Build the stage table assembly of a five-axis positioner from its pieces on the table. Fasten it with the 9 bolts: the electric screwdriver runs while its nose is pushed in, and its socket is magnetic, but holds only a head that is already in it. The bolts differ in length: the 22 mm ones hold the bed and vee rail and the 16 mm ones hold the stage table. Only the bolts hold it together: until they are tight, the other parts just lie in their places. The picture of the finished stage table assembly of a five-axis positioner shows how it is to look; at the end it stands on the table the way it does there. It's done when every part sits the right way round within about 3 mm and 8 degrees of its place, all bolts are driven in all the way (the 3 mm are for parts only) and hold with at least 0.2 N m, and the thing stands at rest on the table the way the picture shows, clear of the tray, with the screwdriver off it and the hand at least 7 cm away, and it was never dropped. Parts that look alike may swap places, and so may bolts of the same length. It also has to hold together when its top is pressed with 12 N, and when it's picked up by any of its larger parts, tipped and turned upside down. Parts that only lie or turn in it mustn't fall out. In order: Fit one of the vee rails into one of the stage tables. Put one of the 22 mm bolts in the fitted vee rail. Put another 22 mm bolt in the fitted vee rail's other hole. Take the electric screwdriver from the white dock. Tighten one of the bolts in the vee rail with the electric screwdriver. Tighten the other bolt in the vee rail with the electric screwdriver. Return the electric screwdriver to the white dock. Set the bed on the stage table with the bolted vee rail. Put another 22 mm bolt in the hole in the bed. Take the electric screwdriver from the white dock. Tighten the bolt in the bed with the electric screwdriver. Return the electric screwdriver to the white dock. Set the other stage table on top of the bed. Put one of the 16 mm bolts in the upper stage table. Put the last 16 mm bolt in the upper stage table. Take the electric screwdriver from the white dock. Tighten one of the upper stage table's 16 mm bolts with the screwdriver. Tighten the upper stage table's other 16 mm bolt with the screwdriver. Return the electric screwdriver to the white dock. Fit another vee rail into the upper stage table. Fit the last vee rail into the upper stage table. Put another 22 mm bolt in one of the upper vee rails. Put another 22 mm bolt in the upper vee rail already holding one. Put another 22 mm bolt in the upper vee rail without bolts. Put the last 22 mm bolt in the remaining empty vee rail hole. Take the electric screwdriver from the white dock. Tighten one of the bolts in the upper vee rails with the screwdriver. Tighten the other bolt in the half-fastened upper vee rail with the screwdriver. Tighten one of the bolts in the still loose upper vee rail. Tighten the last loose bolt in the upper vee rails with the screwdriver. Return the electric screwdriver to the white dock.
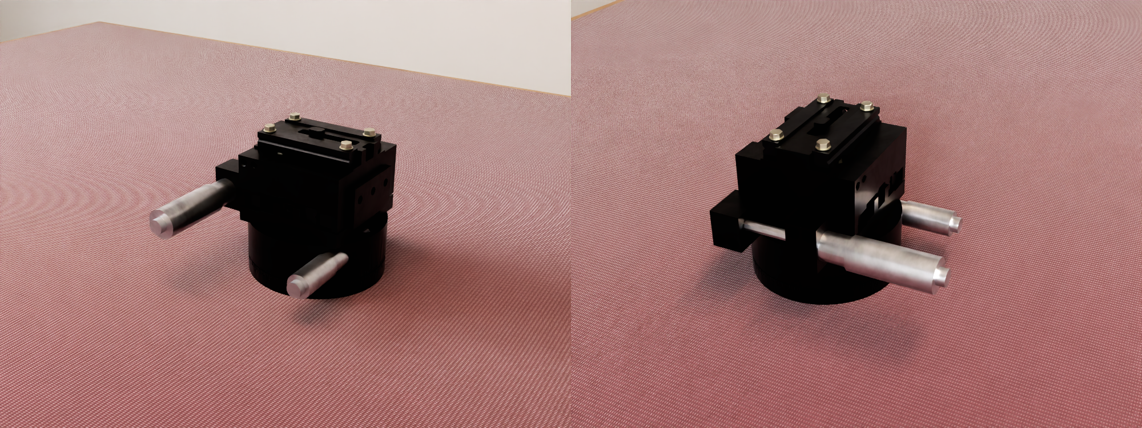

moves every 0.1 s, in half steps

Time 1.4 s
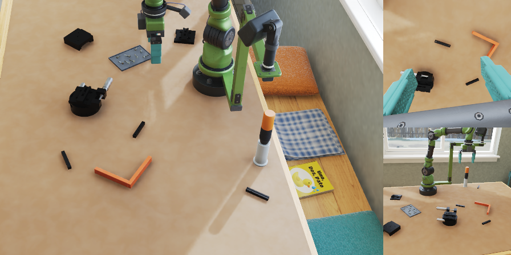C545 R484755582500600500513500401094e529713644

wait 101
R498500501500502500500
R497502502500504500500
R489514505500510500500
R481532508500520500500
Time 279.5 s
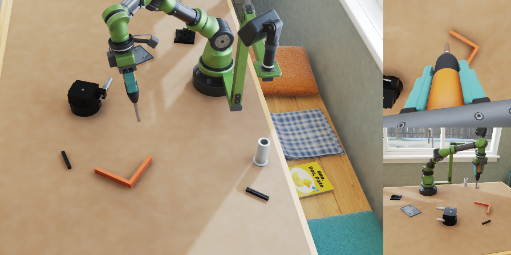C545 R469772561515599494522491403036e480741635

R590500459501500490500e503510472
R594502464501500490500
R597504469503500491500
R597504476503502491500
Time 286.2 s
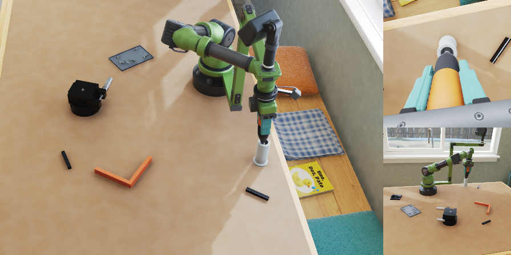C545 R570806557508600501513500401036e499751600

R514506500498500516500
R510502501498500511500
R506498501499500506500
R503502501499500503500e506504494
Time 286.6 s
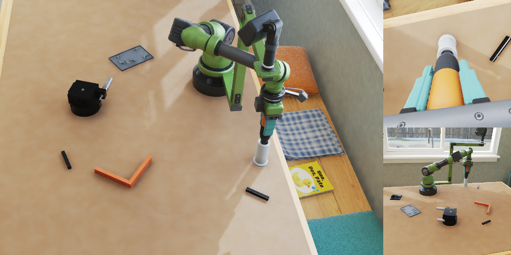C545 R571807557501600500513500401036e505748598

R500504500
R500506500
R500506500
R500506500
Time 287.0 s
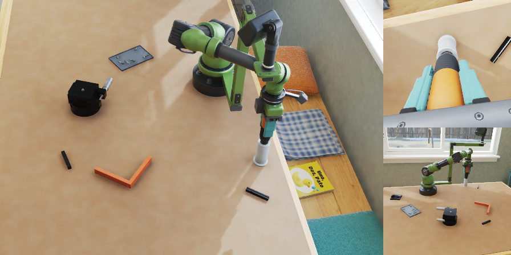C545 R572809557500600500513500401036e505750597

R500506500
R500504500
R500502500
hold
R500500500
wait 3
R500502500500500500524
hold
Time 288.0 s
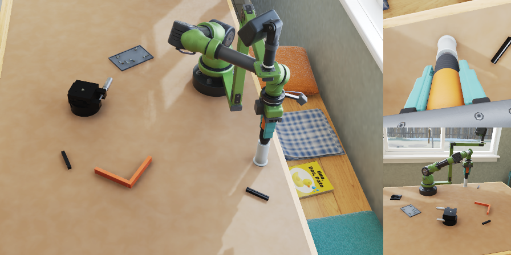C545 R572810557500600500513500401036e505750597

hold
hold
hold
hold
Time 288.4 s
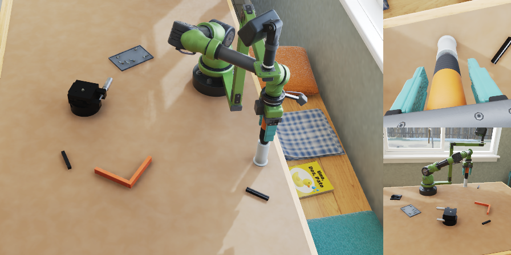C545 R572810557500600500513500401060e505750597

hold
R497496499
R493492500
R484488498
R474486498
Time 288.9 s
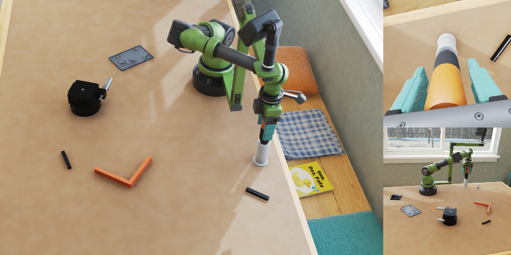C545 R570809556501600500513500401060e504749598

R458490495
R443494495e467498522
R435494493
R431494491
